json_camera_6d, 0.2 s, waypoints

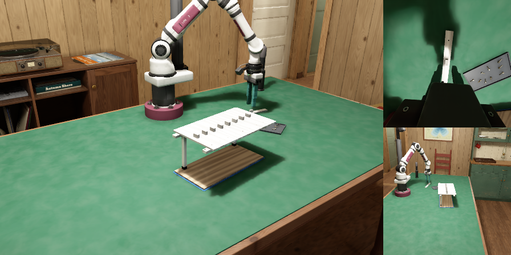R 262 -109 1500, -1 92 40, 46 36 -81, 24. Camera 570, 0 -91 -41
{"arm": {"position": [0.262, -0.109, 1.500], "rotation": [0.889, -0.177, 0.423, 0.459, 0.357, -0.814], "gripper": 0.024}}

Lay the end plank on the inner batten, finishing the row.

{"arm": {"position": [0.264, -0.098, 1.508], "rotation": [0.890, -0.187, 0.416, 0.457, 0.362, -0.813], "gripper": 0.024}}
